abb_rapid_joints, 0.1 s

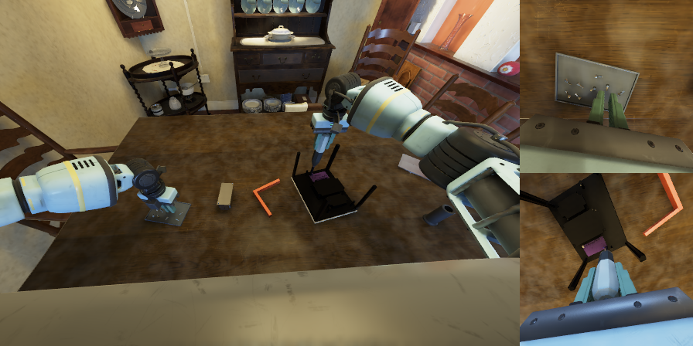R joints 96 29 -76 60 -102 92 -151, 620 -263 205, 0 1 -100, 0 100 1, 33. L joints 95 49 -109 90 81 -62 -148, 484 314 39, 0 0 -100, -23 -97 0, 10. Torso joints 474. Base. Camera 144 -5 630, 64 -4 -76, -6 -100 0
T_ROB_R: MoveAbsJ [96.4,29.2,-75.5,60.0,-102.4,92.4,-150.7], vmax, fine, tool0;
T_ROB_R: g_MoveTo 32.5;
T_ROB_L: MoveAbsJ [95.3,48.6,-108.9,89.9,81.1,-62.3,-148.3], vmax, fine, tool0;
T_ROB_L: g_MoveTo 9.8;
Set_torso [473.8];
Set_base [0.0,0.0,0.0];

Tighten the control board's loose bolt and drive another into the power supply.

T_ROB_R: MoveAbsJ [96.2,29.0,-75.8,59.7,-102.7,92.1,-150.7], vmax, fine, tool0;
T_ROB_R: g_MoveTo 22.3;
T_ROB_L: MoveAbsJ [94.2,48.1,-108.8,88.8,80.7,-61.5,-146.4], vmax, fine, tool0;
T_ROB_L: g_MoveTo 9.9;
Set_base [0.0,-0.1,0.0];
